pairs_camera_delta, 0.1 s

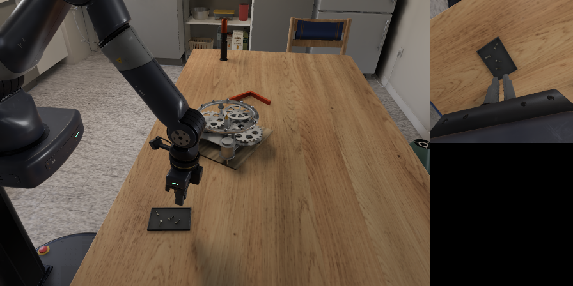R -87 141 818, -12 78 62, 26 -58 77, 11. Base. Camera 1439, 1 -82 -57

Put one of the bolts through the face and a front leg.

position x=-6 y=+4 z=+1 rotation rx=+3.4 ry=+2.6 rz=+8.6
